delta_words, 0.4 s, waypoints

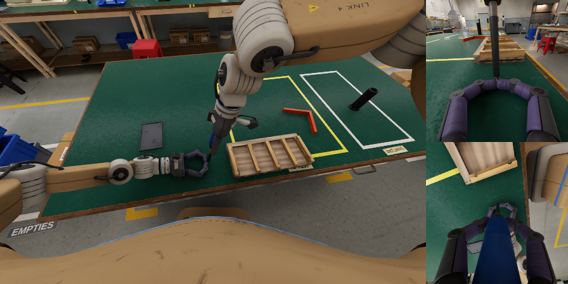R 5 386 241, -19 98 -2, -17 -6 -98, 24, tips 0 -20 146, 0 21 146. L -17 516 236, 97 19 16, 17 0 -99, 0, tips 0 7 129, 0 -6 130. Base. Head 0 57. Camera 525, 0 84 54, 100 0 0

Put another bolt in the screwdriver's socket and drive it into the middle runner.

R left 1 down 4 near 1 close 15t500527487i500461478 L right 0t500497498i500504498
